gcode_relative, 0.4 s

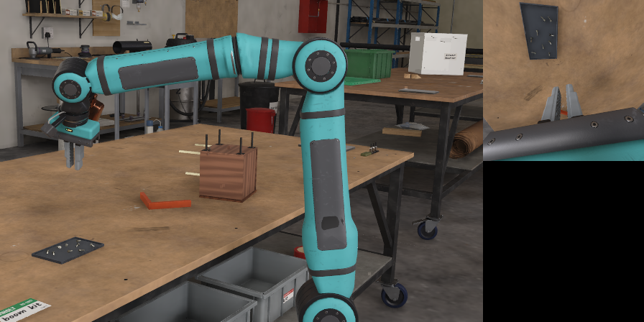R 634 261 209, 27 -24 -93, 92 34 18, 12. Base. Camera -501 1337 555, 51 -83 -21, -85 -53 3

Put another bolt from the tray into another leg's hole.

G91 G1 X2.9 Y21.2 Z-87.4 A-6.3 B4.0 C10.7 S11.6
